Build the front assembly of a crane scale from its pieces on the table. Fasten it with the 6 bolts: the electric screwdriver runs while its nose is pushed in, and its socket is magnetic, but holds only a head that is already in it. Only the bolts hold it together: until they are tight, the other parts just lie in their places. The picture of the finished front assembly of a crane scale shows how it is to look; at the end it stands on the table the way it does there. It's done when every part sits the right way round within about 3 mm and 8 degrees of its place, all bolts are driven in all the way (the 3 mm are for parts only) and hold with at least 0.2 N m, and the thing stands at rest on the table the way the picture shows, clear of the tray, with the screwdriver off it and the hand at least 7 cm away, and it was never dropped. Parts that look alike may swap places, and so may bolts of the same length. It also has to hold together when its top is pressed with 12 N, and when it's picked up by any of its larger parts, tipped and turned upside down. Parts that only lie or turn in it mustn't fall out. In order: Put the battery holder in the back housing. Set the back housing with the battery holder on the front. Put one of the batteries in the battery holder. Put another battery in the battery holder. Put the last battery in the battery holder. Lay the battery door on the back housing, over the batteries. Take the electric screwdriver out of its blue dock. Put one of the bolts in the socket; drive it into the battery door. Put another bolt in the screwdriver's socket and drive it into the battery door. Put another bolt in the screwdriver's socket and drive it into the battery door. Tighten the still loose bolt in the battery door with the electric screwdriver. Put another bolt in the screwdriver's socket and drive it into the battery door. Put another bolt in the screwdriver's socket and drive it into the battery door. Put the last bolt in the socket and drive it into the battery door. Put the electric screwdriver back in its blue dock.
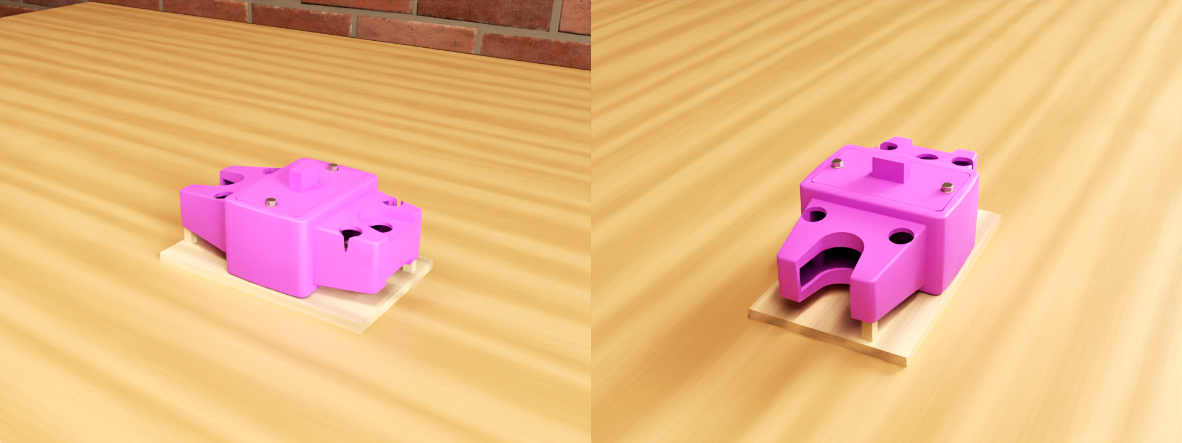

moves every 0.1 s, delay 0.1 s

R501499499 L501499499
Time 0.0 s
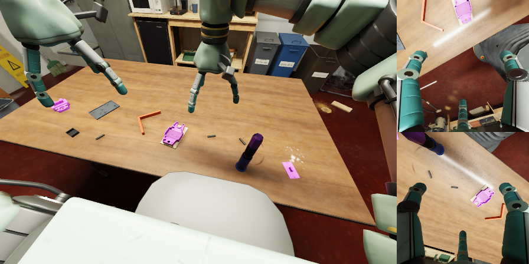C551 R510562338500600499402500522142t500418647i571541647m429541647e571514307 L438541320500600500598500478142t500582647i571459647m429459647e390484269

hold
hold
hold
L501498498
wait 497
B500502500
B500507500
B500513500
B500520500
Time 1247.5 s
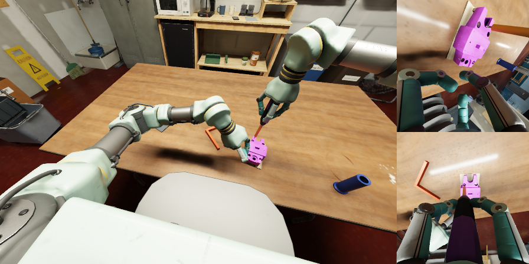C551 R561588340497600501556503417026t500481646i520511646m483511646e612531288 L545617319559580488570457557010t500501647i516490608m483490608e442585330

Rt502522488
Rt502522488
Rt502522488
Rt502522488
Rt502522488
Rt502522488
Rt502522488
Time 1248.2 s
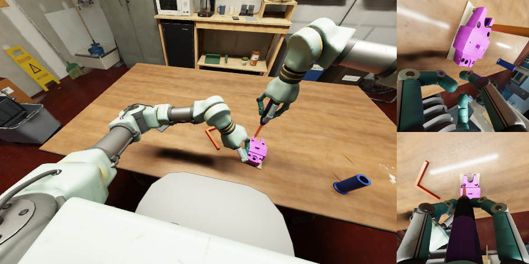C551 R561588340497600501556503417026t500481646i520511646m483511646e612531288 L545617319559580488570457557010t500501647i516490608m483490608e442585330

Rt502522488
Rt502522488
Rt502522488
Rt502522488
Rt502522488
Rt502522488
Rt502522488
Rt502522488
Rt502522488
Rt502522488
Rt502522488
Rt502522488
Rt502522488
Rt502522488
Rt502522488
Rt502522488
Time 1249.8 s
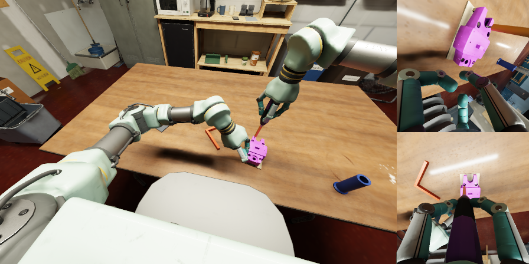C551 R561588340497600501556503417026t500481646i520511646m483511646e612531288 L545617319559580488570457557010t500501647i516490608m483490608e442585330

Rt502522488
Rt502522488
Rt502522488
Rt502522488
Rt502522488
Rt502522488
Rt502522488
Rt502522488
Rt502522488
Rt502522488
Rt502522488
Rt502522488
Rt502522488
Rt502522488
Rt502522488
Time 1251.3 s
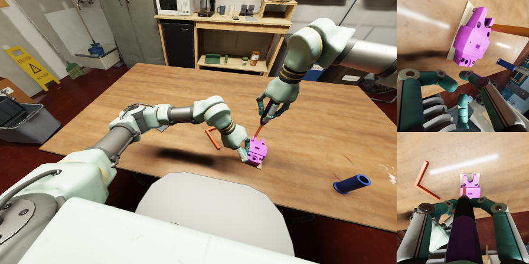C551 R561588340497600501556503417026t500481646i520511646m483511646e612531288 L545617319559580488570457557010t500501647i516490608m483490608e442585330

Rt502522488
Rt502522488
Rt502522488
Rt502522488
Rt502522488
Rt502522488
Rt502522488
Rt502522488
Rt502522488
Rt502522488
Rt502522488i463480472
Rt502522488
Rt502522488m531487479
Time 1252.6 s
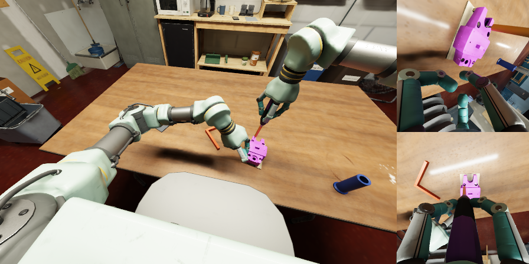C551 R561588340497600501556503417026t500481646i520511646m483511646e612531288 L545617319559580488570457557010t500501647i516490608m483490608e442585330

Rt502522488
Rt502522488
Rt502522488
Rt502522488
Rt502522488
Rt502522488
Rt502522488
Rt502522488
Rt502522488
Rt502522488
Rt502522488
Rt502522488
Rt502522488i464479472
Rt502522488
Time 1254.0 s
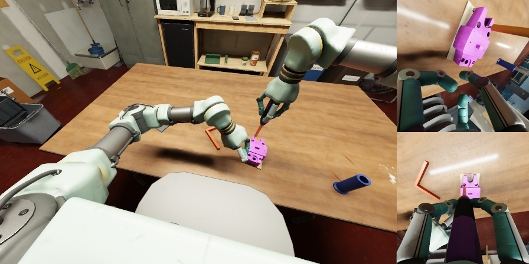C551 R561588340497600501556503417026t500481646i520512646m483511646e612531288 L545617319559580488570457557010t500501647i516490608m483490608e442585330

Rt502522488
Rt502522488
Rt502522488
Rt502522488
Rt502522488
Rt502522488
Rt502522488
Rt502522488
Rt502522488
Rt502522488
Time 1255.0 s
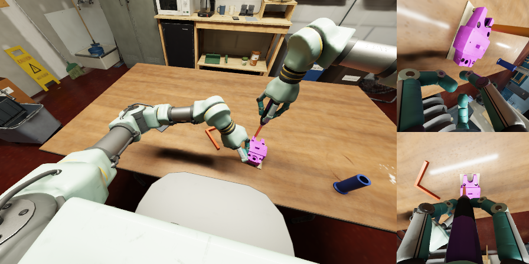C551 R561588340497600501556503417026t500480646i520511646m483511646e612531288 L545617319559580488570457557010t500501647i516490608m483490608e442585330

Rt502522488
Rt502522488
Rt502522488
Rt502522488
Rt502522488
Rt502522488
Rt502522488
Rt502522488
Rt502522488
Rt502522488
Rt502522488
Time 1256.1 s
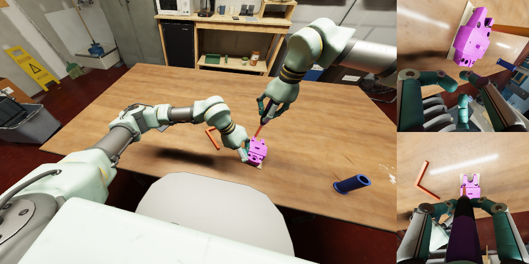C551 R561588340497600501556503417026t500480646i520511646m483511646e612531288 L545617319559580488570457557010t500501647i516490608m483490608e442585330

Rt502522488
Rt502522488
Rt502522488
Rt502522488
Rt502522488
Rt502522488
Rt502522488
Rt502522488
Rt502522488
Rt502522488
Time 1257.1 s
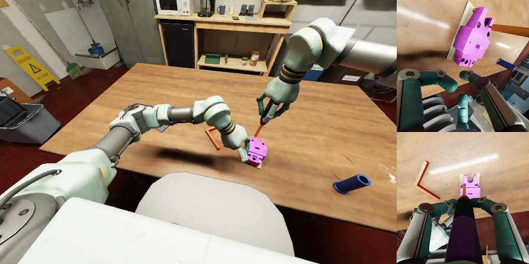C551 R561588340497600501556503417026t500480646i520511646m483511646e612531288 L545617319559580488570457557010t500501647i516490608m483490608e442585330

Rt502522488
Rt502522488
Rt502522488
Rt502522488
Rt502522488
Rt502522488
Rt502522488
Rt502522488
R499499499t502522488
R499500499t502522488
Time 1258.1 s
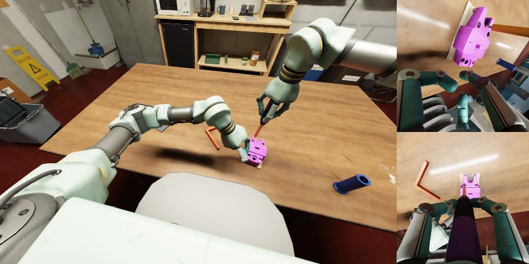C551 R561588340497600501556503417026t500480646i520511646m483511646e612531288 L545617319559580488570457557010t500501647i516490608m483490608e442585330

R499502499t502522488
R499503498t502522488
R499504499t502522488
R499504499t502522488
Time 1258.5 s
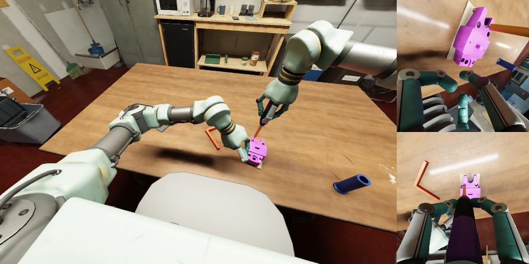C551 R561589340497600501556503417026t500480646i520511646m483511646e612531288 L545617319559580488570457557010t500501647i516490608m483490608e442585330

R499504500t502522488
R499503499t502522488
R499503499t502522488m531488480
R499504499t502522488
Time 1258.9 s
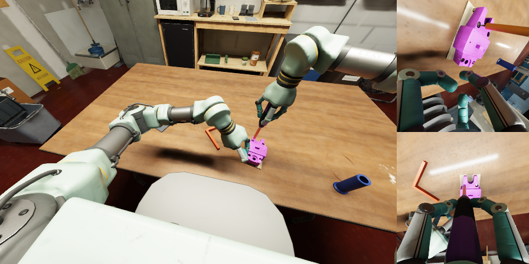C551 R561592340497600501556503417026t500480646i520511646m483511646e612533289 L545617319559580488570457557010t500501647i516490608m483490608e442585330

R499504499t502522488
R499504499t502522488
R499503499t502522488
R499503499t502522488
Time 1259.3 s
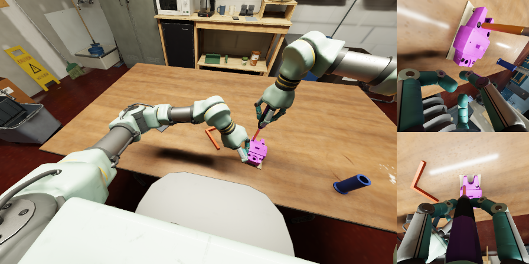C551 R561594340497600501556503417026t500481646i520511646m483511646e612534289 L545617319559580488570457557010t500501647i516490608m483490608e442585330

R498502499t502522488
R498501498t502522488m531488479
R498501498t502522488
R498502498t502522488
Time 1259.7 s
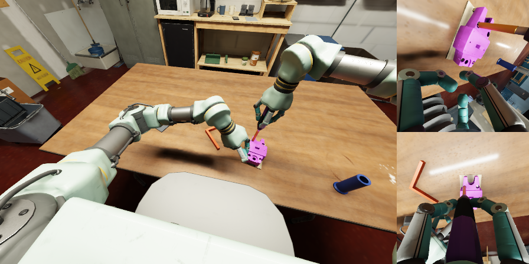C551 R561596340497600501556503417026t500481646i520511646m483511646e612535289 L545617319559580488570457557010t500501647i516490608m483490608e442585330

R499503499t502522488
R499504499t502522488
Rt502522488
R499497499t502522488
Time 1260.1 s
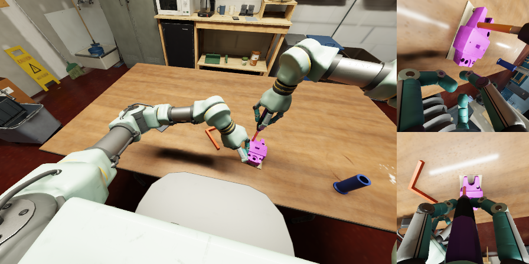C551 R561597340497600501556503417026t500481646i520511646m483511646e612536289 L545617319559580488570457557010t500501647i516490608m483490608e442585330

R499497499t502522488
Rt502522488
Rt502522488i463480472
Rt502522488
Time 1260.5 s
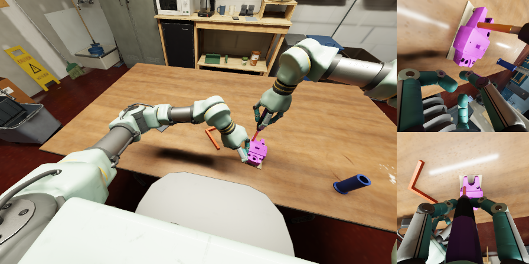C551 R561597340497600501556503417026t500481646i520511646m483511646e612536289 L545617319559580488570457557010t500501647i516490608m483490608e442585330

Rt502522488
Rt502522488
Rt502522488
Rt502522488
Rt502522488
Rt502522488
Rt502522488
Rt502522488
Rt502522488
Rt502522488
Rt502522488
Rt502522488
Rt502522488
Rt502522488
Rt502522488
Rt502522488
Rt502522488
Rt502522488
Rt502522488
Rt502522488
Rt502522488
Rt502522488
Rt502522488
Rt502522488
Rt502522488
Rt502522488
Rt502522488
Rt502522488
Rt502522488
Rt502522488
Rt502522488
Rt502522488
Rt502522488
Rt502522488
Rt502522488
Rt502522488
Rt502522488
Rt502522488
Rt502522488
Rt502522488
Rt502522488
Rt502522488
Rt502522488
Rt502522488
Rt502522488
Rt502522488
Rt502522488m530487480
Rt502522488
Rt502522488
Rt502522488
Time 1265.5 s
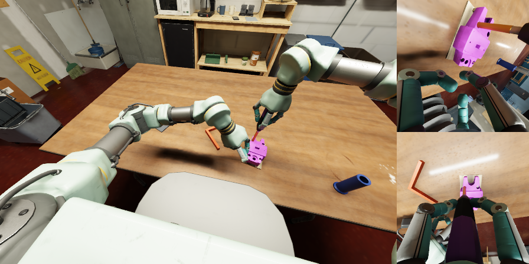C551 R561597340497600501556503417026t500481646i520512646m483511646e612536289 L545617319559580488570457557010t500501647i516490608m483490608e442585330

Rt502522488
Rt502522488
Rt502522488
Rt502522488
Rt502522488
Rt502522488
Rt502522488
Rt502522488
Rt502522488
Rt502522488
Rt502522488
Rt502522488m531488480
Rt502522488
Rt502522488
Rt502522488
Rt502522488
Rt502522488
Rt502522488
Rt502522488
Rt502522488
Rt502522488
Rt502522488
Rt502522488
Rt502522488
Rt502522488
Rt502522488
Rt502522488
Rt502521489i465480473m530489481
R499501499t502515492i470483480m525493486
R498506499t501511495i475486485m521496490
R499510499t501509496i479488488m517497492
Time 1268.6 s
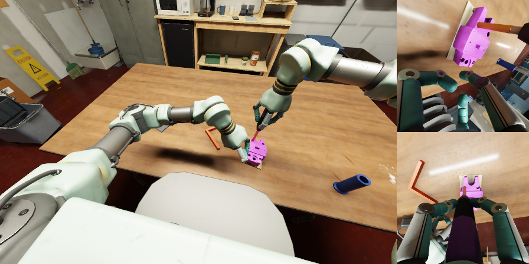C551 R561597340497600501556503417026t500480646i520512646m483511646e612536289 L545617319559580488570457557010t500501647i516490608m483490608e442585330

R499513499t501507497i481489490m514497494
R500514499t501506498i482491492m512496495
R500516499t501505498i484492493m511496496
R501518499t500507497i486493495m510492495
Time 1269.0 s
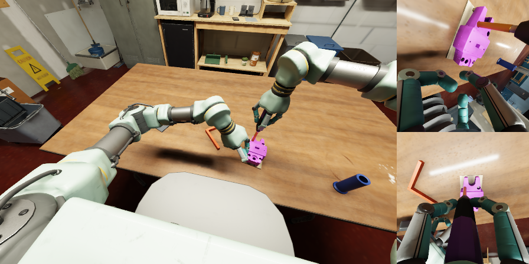C551 R565597341497600502555503417027t500480646i521512646m483512645e616536290 L549616319559580488570457557010t500501647i516490608m483490608e446584332

R501519499i487493496m509493496
R502519498t500506498i488493496
R502520498m509494496
Rt500505498
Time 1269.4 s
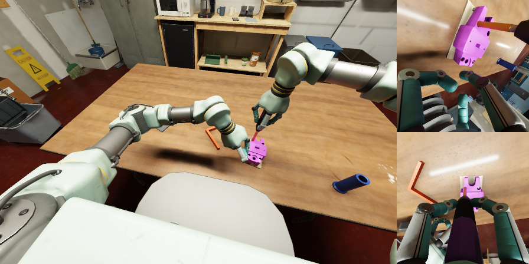C550 R562600342497600502555503417027t500480645i521512645m482511645e613538291 L546618320559580488570457557010t500501647i516490608m483490608e443586333

R502520498m509494497
Ri489493497
Rm508495497
hold
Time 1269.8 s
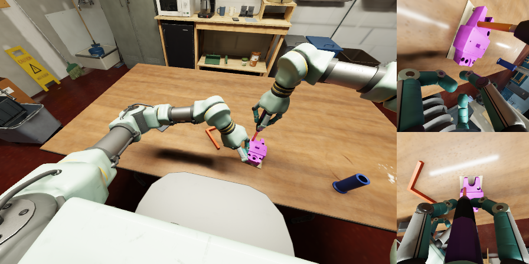C550 R562600342497600502555504417027t500480645i521512645m482511645e614539291 L546618320559580488570457557010t500501647i516490608m483490608e443586333

hold
hold
hold
hold
